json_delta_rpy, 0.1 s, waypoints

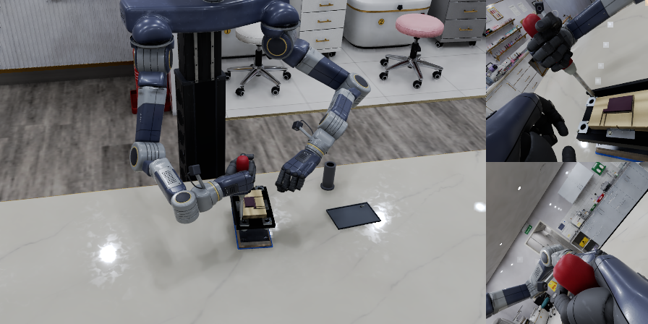R 432 -40 266, -77 62 11, 63 77 9, 0, tips 35 62 103, 20 36 71, 6 36 68, -9 32 63, -22 31 60. L 483 64 154, 11 -27 -96, -36 89 -29, 6, tips 17 -32 106, 18 -62 108, 6 -44 74, -10 -40 66, -21 -39 59. Base. Camera 1620 -558 1149, -76 32 -57, 38 93 2

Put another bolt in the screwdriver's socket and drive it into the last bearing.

{"right": {"position": {"x": -2.4, "y": -1.4, "z": -0.1}, "rotation": {"roll": 0.1, "pitch": 0.0, "yaw": -0.3}, "thumb": {"thumb_x": -1.3, "thumb_y": 2.1, "thumb_z": -0.9}, "index": {"index_x": 2.8, "index_y": 9.9, "index_z": -15.1}, "middle": {"middle_x": 0.5, "middle_y": 9.0, "middle_z": -12.0}, "ring": {"ring_x": -1.4, "ring_y": 11.1, "ring_z": -8.9}, "little": {"little_x": -0.2, "little_y": 10.1, "little_z": -11.8}}, "left": {"position": {"x": -0.3, "y": 0.1, "z": 0.1}, "rotation": {"roll": -0.3, "pitch": 0.5, "yaw": 0.3}, "grip": 0.07, "thumb": {"thumb_x": 0.0, "thumb_y": 0.8, "thumb_z": 0.1}, "index": {"index_x": 0.0, "index_y": -0.5, "index_z": 0.0}, "middle": {"middle_x": 0.0, "middle_y": -0.3, "middle_z": 0.5}, "ring": {"ring_x": 0.0, "ring_y": 0.7, "ring_z": -0.7}, "little": {"little_x": 0.0, "little_y": -0.2, "little_z": -0.3}}, "base": {"forward": 0.3, "left": -0.8, "turn_left": 0.0}}
